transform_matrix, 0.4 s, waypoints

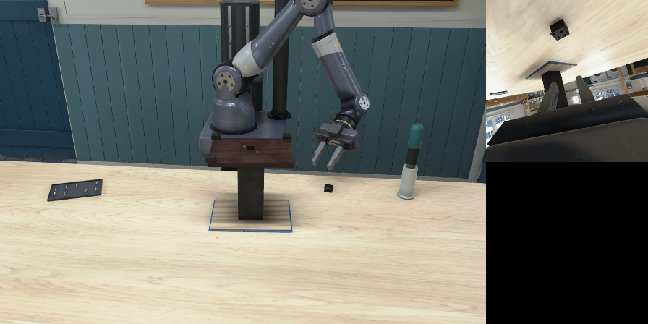R 337 294 96, 73 -43 -53, 50 87 -1, 38. Base. Camera 1507 201 649, -90 -10 -43, -11 99 -1
matrix: -0.462 0.501 0.732 0.337 0.257 0.865 -0.430 0.294 -0.849 -0.011 -0.529 0.096; gripper: 0.038
base: 0.000 0.000 0.000

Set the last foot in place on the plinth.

matrix: -0.522 0.276 0.807 0.318 0.152 0.961 -0.230 0.318 -0.839 0.003 -0.544 0.032
